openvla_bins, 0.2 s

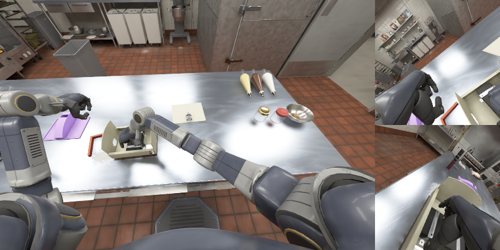R -291 109 664, 0 61 79, -100 7 -6, 66, tips 15 -8 124, 15 101 125, 6 43 74, -10 41 66, -21 39 60. L -430 -52 546, -1 48 88, 7 88 -47, 3, tips 18 -34 106, 18 -60 108, 6 -44 74, -10 -40 66, -21 -39 60. Base. Camera 672, 0 -59 -80

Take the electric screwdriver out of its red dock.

129 116 112 128 128 128 173 128 128 128 128 128 128 128 128 128 128 128 128 128 128 128 128 128 128 128 128 128 9 128 128 128 128 128 128 128 128 128 128 128 128 128 128 128 128 128 128
